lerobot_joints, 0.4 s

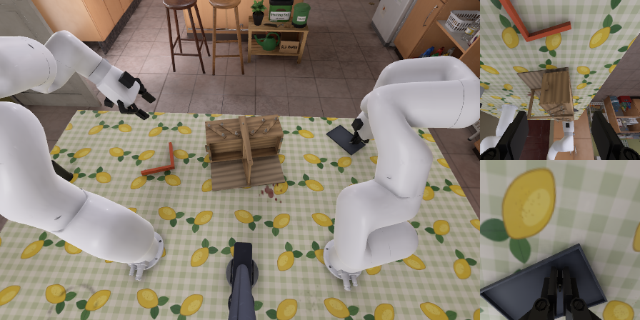R joints 15 32 -34 116 28 40 44, 553 -488 28, 0 0 -100, -99 -17 0, 6. L joints 20 -4 -40 120 31 78 61, 479 353 256, 0 -57 -82, 100 0 0, 75. Camera -89 3 796, 55 2 -83, 4 -100 0
{"right_j1.pos": 15.1, "right_j2.pos": 31.8, "right_j3.pos": -34.3, "right_j4.pos": 116.4, "right_j5.pos": 27.9, "right_j6.pos": 39.9, "right_j7.pos": 43.6, "right_grip.pos": 7, "left_j1.pos": 20.4, "left_j2.pos": -4.2, "left_j3.pos": -39.6, "left_j4.pos": 119.8, "left_j5.pos": 31.0, "left_j6.pos": 78.0, "left_j7.pos": 60.6, "left_grip.pos": 84}

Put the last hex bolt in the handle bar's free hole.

{"right_j1.pos": 15.9, "right_j2.pos": 30.0, "right_j3.pos": -34.8, "right_j4.pos": 116.2, "right_j5.pos": 26.2, "right_j6.pos": 41.9, "right_j7.pos": 43.2, "right_grip.pos": 0, "left_j1.pos": 20.4, "left_j2.pos": -4.2, "left_j3.pos": -39.6, "left_j4.pos": 119.8, "left_j5.pos": 31.0, "left_j6.pos": 78.0, "left_j7.pos": 60.6, "left_grip.pos": 84}
